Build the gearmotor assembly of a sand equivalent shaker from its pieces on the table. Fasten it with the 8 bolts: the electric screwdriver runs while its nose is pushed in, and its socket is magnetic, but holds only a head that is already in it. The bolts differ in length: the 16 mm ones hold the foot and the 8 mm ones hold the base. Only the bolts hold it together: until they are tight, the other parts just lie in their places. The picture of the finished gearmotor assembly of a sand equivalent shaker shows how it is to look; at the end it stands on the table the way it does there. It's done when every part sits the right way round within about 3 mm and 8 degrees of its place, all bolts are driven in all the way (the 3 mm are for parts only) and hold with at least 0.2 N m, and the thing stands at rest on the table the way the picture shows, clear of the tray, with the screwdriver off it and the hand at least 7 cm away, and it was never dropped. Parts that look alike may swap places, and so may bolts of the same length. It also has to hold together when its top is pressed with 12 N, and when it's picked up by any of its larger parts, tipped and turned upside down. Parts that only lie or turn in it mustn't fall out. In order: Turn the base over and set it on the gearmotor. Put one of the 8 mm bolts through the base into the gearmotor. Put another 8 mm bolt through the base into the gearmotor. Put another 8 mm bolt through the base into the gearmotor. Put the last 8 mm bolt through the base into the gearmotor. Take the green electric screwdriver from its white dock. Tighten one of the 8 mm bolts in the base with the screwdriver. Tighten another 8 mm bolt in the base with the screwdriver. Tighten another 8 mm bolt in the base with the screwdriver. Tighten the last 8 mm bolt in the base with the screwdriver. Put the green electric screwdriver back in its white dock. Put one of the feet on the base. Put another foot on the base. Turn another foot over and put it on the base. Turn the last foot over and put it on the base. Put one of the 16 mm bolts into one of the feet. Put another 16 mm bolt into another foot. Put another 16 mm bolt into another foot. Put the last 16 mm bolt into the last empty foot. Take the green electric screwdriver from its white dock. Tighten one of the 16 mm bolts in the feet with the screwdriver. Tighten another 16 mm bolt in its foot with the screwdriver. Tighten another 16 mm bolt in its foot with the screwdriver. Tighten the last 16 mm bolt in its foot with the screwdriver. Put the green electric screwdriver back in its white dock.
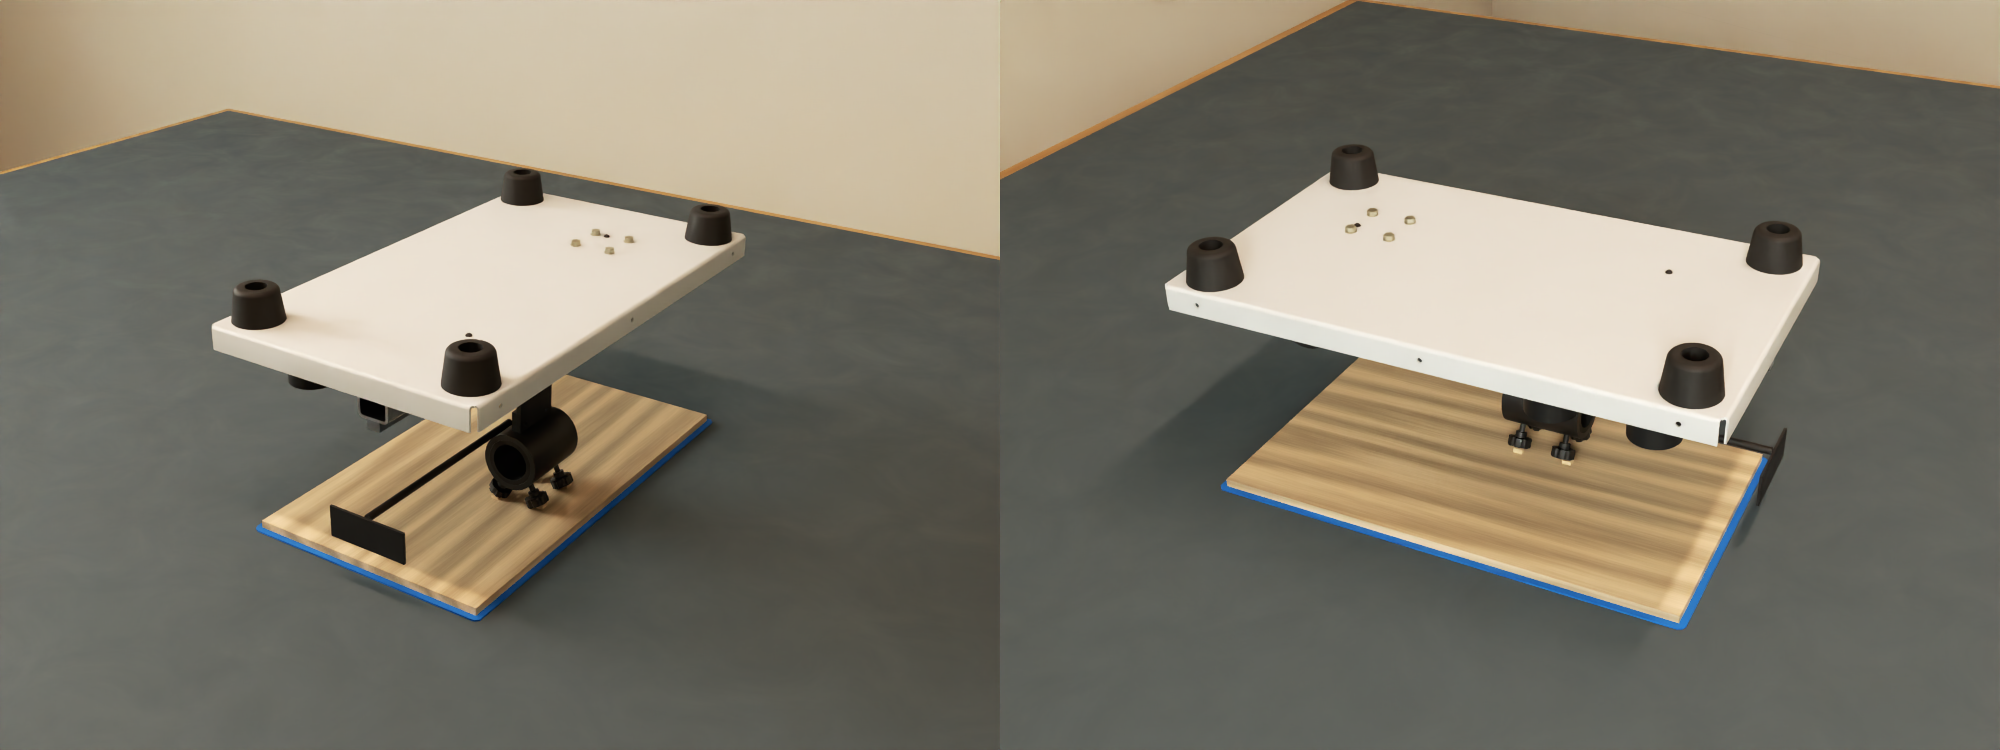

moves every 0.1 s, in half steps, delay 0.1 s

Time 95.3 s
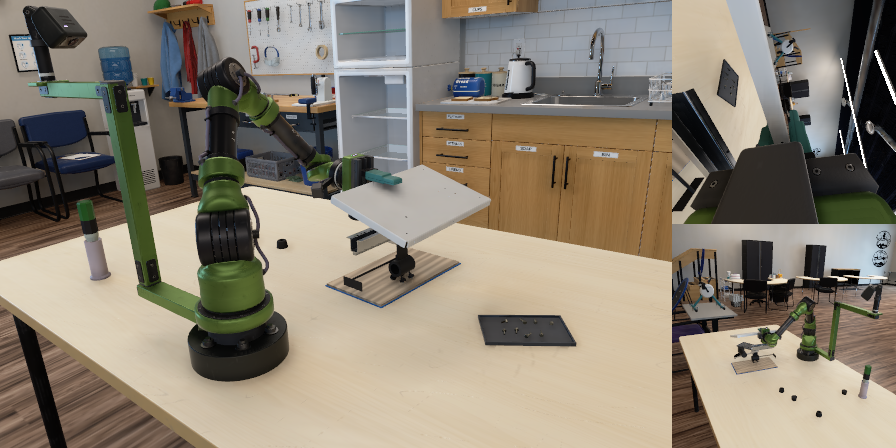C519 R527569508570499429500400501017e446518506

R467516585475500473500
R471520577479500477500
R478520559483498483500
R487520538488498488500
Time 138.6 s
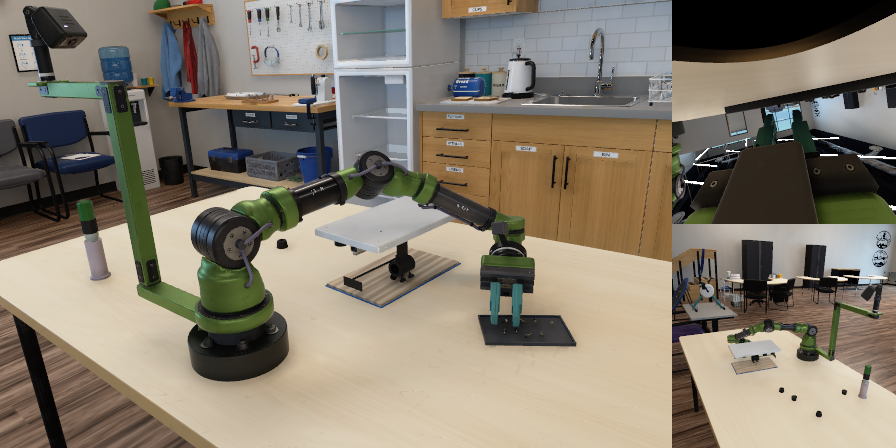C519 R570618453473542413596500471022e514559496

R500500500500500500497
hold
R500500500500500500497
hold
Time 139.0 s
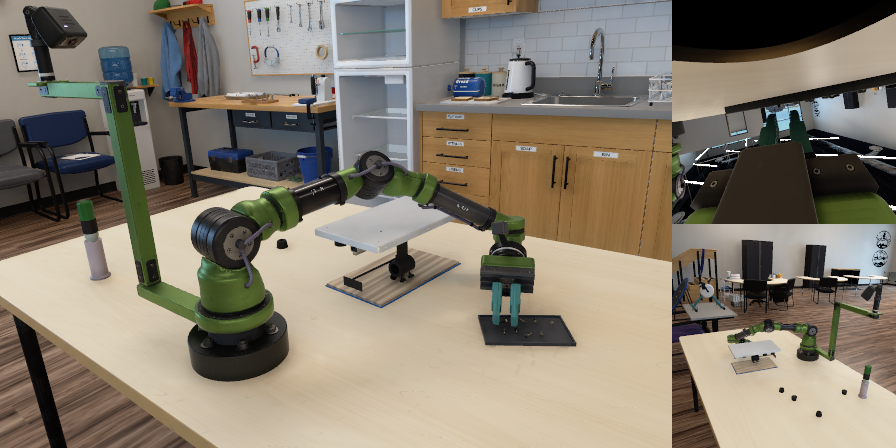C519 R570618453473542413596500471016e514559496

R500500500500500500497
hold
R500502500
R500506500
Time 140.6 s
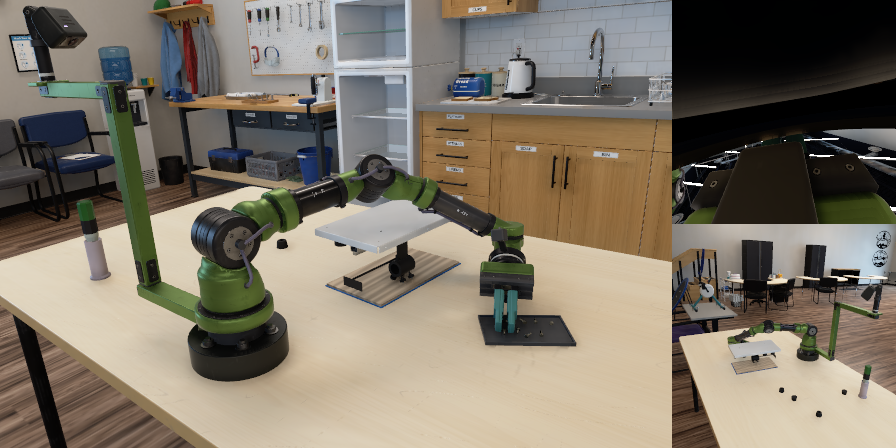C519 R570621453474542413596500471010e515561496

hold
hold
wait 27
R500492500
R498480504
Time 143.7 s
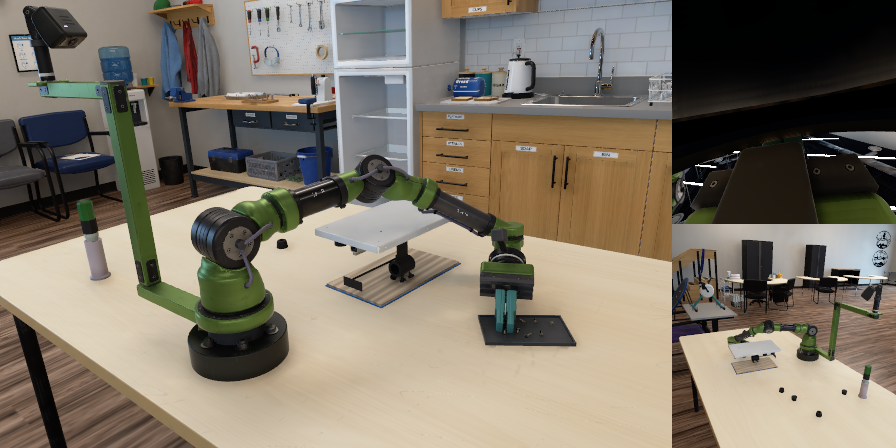C519 R569621453474542413596500471006e515561496

R495460518508498500500
R489444534516498499500
R484440557526498499500
R481446575534498501500
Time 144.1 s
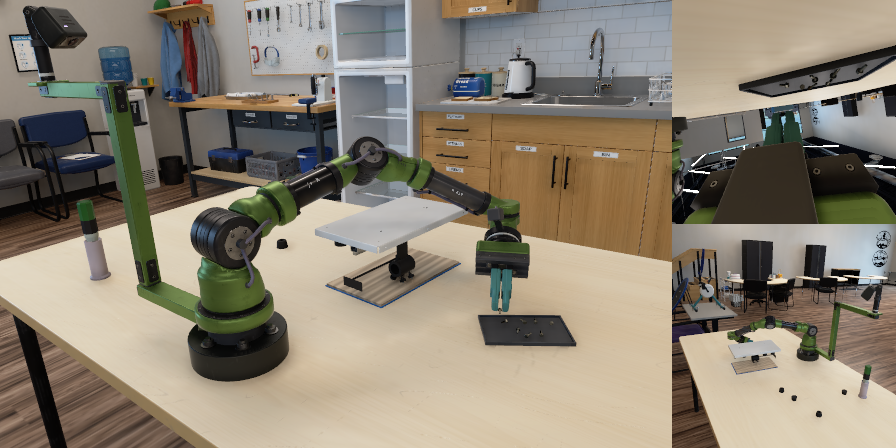C519 R567610461475553419596503473006e510548497

R477448587538496501500
R475450591538494499500
R477452591540492497500
R479452591542492494500
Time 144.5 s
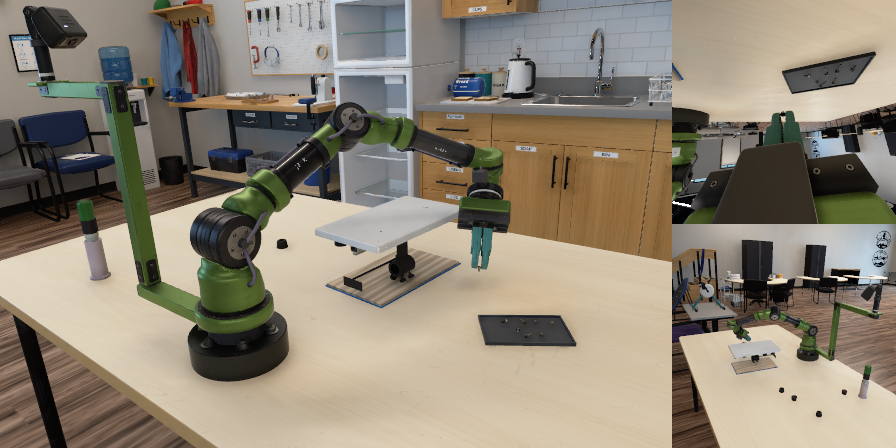C519 R562599481480575437597509479006e502532496

R483450591544490492500
R483452595546488490500
R484456597546488488500
R484462601546490488500e461458483
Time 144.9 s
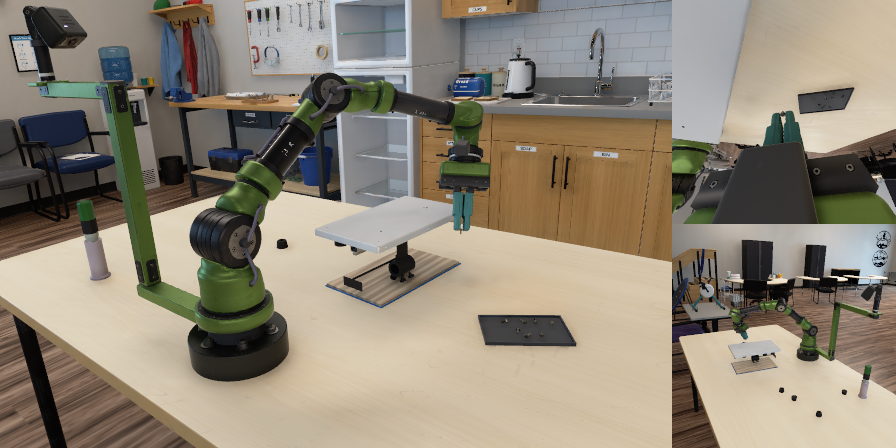C519 R559588502491593464599506491006e493519492

R480468607546490490500
R478476607546492490500
R478490599542494490500
R479504583534494493500
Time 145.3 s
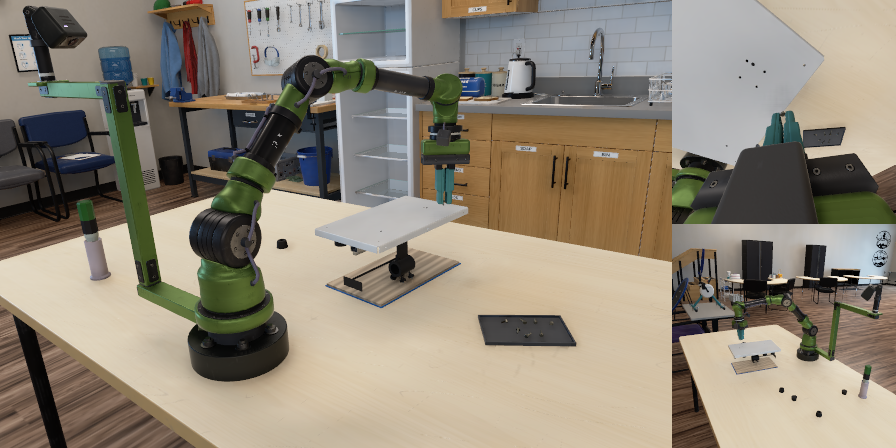C519 R554582525499600496600501498006e487512489

R486516557524496497500
R493526528512498498500
R496526510
R498518502502500500500
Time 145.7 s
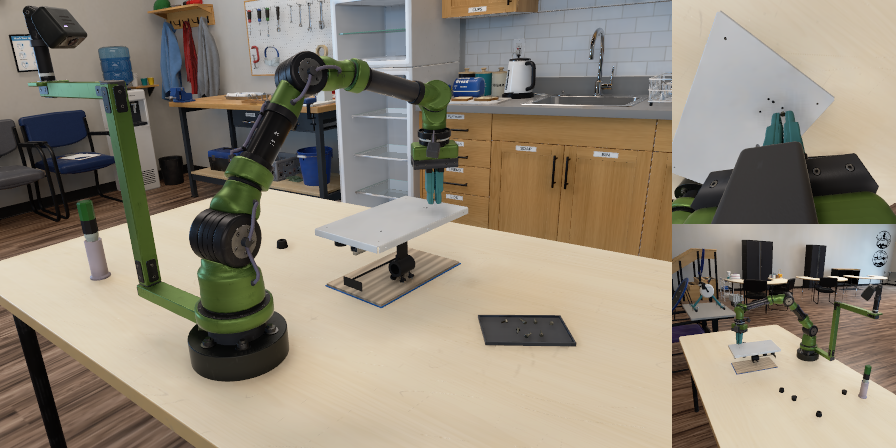C519 R552587533501600507600499500006e485512489

R502510498
hold
hold
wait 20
R498502500502500500500
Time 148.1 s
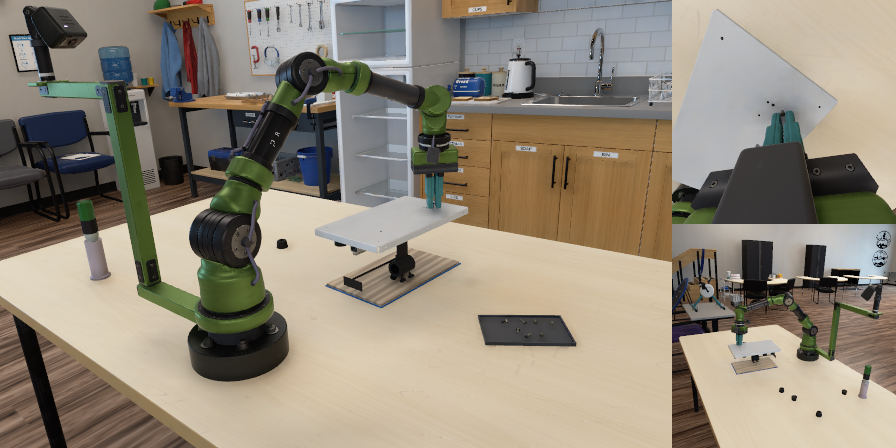C519 R552588533501600508600499500006e486512489

R498502498504500502500
R500502498
R500502500
R500504500
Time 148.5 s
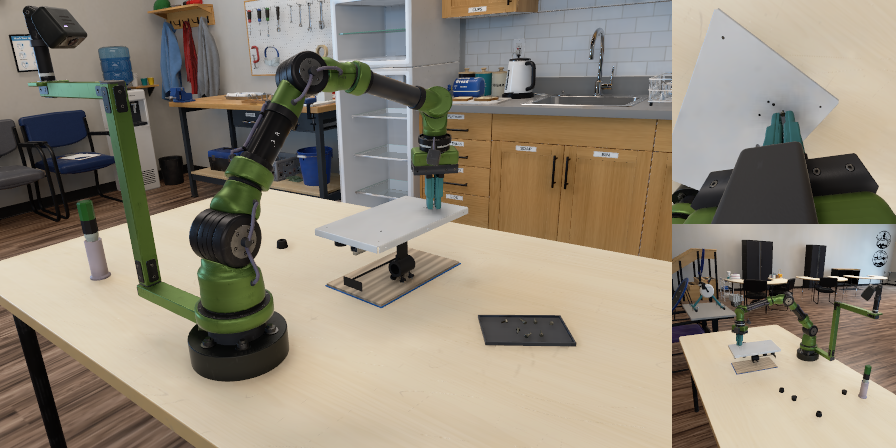C519 R552589533500600510600500500006e486512488

R500506500
R502506500
R502506500
R500504500
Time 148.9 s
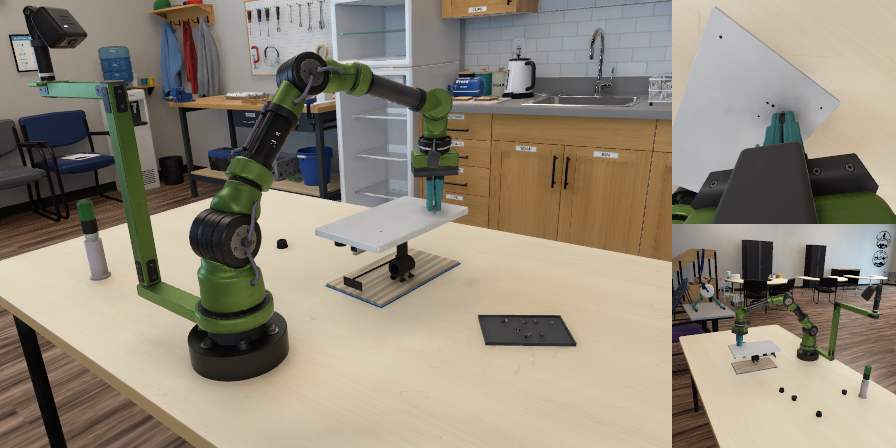C519 R552590533500600510600500500006e486512488

hold
hold
R500500500
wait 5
R500502500
R500504500
R500504500500500500505
R500506500
hold
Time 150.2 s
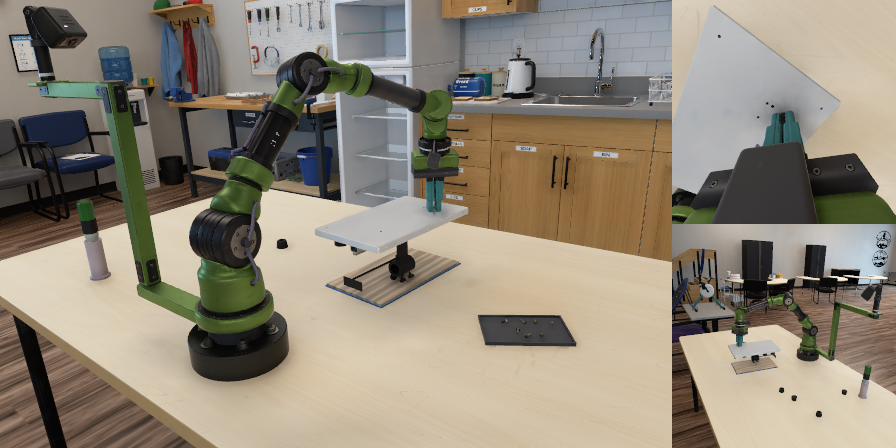C519 R552590532501600510600499500011e486512488

hold
hold
hold
hold
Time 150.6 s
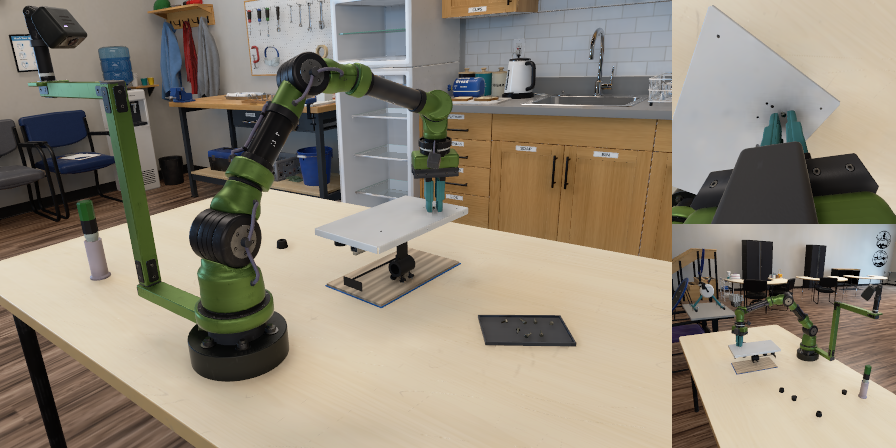C519 R552590532501600510600499500011e486512488

hold
hold
hold
hold
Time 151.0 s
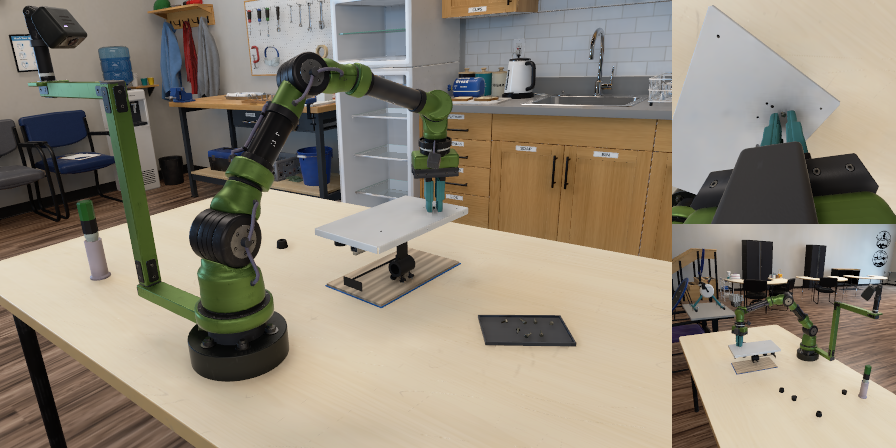C519 R552590532501600510600499500011e486512488

hold
hold
hold
hold
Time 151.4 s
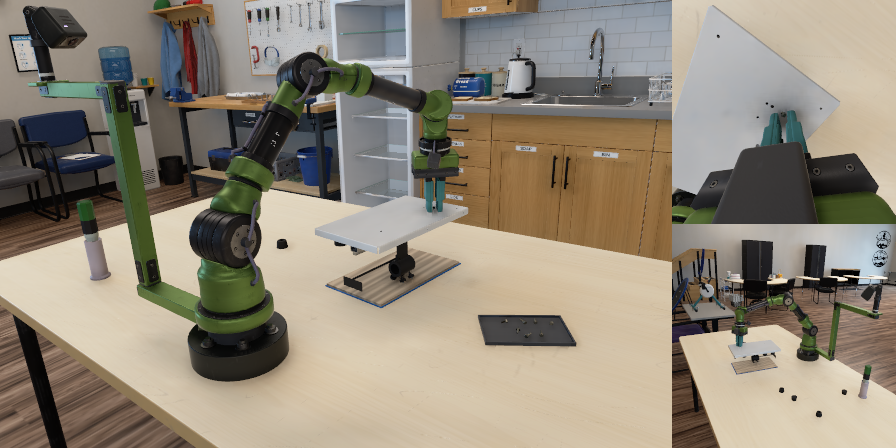C519 R552590532501600510600499500011e486512488

hold
hold
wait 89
R500502500
R500494500
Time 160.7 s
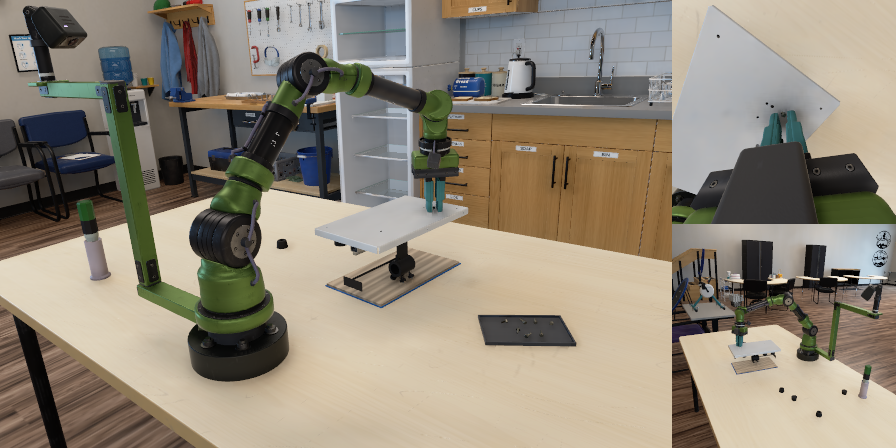C519 R552590532501600510600499500011e486512488

R500482498500498500500
R507466484500490498500
R517458465498480498504
R526466445496466496500
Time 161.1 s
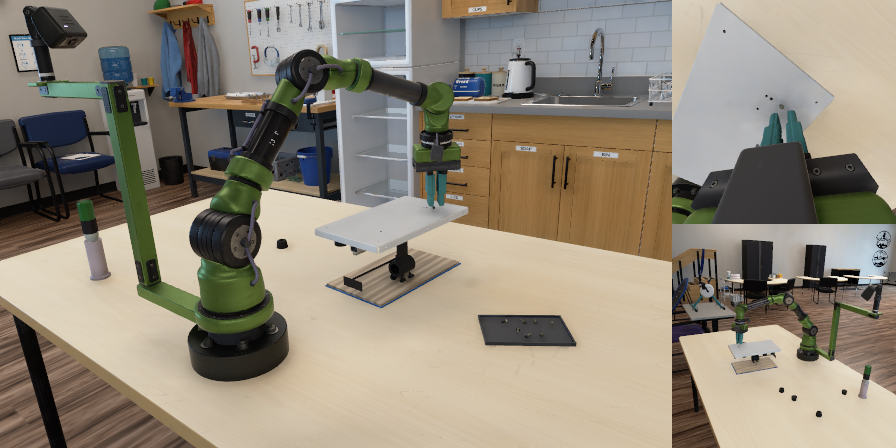C519 R553584529501600509600499508011e486510485

R533482429496454494500
R535498419496450492500
R533510417496448492506
R529522417496448492500
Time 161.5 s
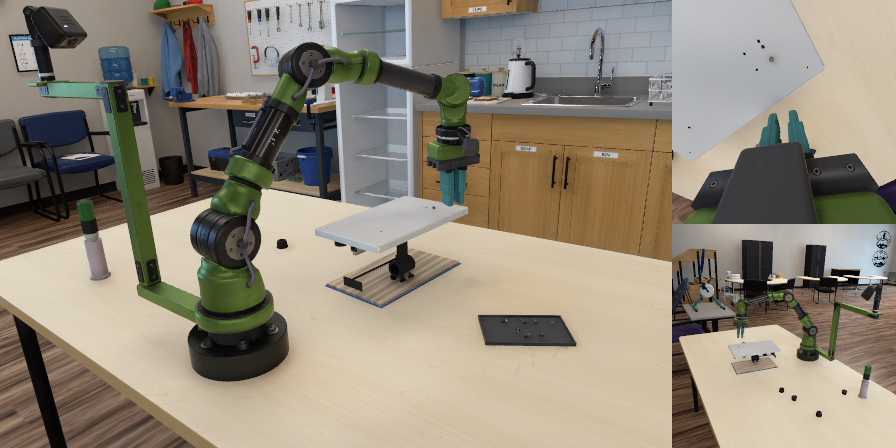C519 R561582512503600507590494543018e489507478

R527534419496450492503e509494474
R525544419496450492500
R523550419496450492503
R523550421496450492500
